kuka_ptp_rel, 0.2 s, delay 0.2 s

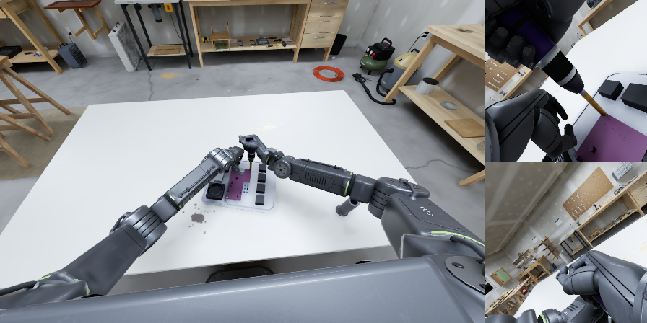R joints 43 39 -77 88 82 17 58, 569 -32 963, 18 98 -9, 98 -18 5, 0, tips 29 55 85, 17 32 57, 5 30 59, -7 24 57, -17 23 57. L joints 35 8 -54 71 16 -44 21, 582 -41 823, 15 -9 -98, -85 50 -17, 3, tips 15 -28 91, 15 -51 92, 5 -36 62, -8 -34 55, -18 -33 50. Torso joints 793. Base. Head -6 54. Camera 126 -8 1454, 58 -6 -81, -10 -99 0

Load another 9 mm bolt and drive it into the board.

R: PTP_REL {A1 0.17, A2 -0.09, A3 -0.19, A4 -0.27, A5 -0.29, A6 0.10, A7 0.42}
L: GRIP(2.3)
